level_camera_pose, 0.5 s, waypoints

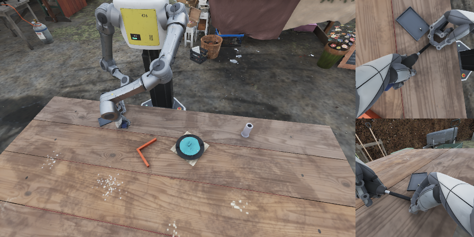R -421 861 746, 25 71 -66, -94 1 -34, 0, tips 19 44 122, 20 56 123, 7 49 68, -11 46 61. L -313 821 647, 67 62 40, 66 -75 5, 0, tips 25 -80 122, 26 -82 100, 6 -52 83, -12 -39 78. Base. Camera 870, -2 78 63, 100 2 0
R395715437525571434406501466000t500500500i500500500m500500500r500500500 L422705412567562540566425505000t500500500i500500500m500500500r500500500 B500500500

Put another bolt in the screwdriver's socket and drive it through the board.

R395715437525571434406501465000t502510495i501492496 L420704414570562536564423506000t504484487i499505497m500501495r500499494
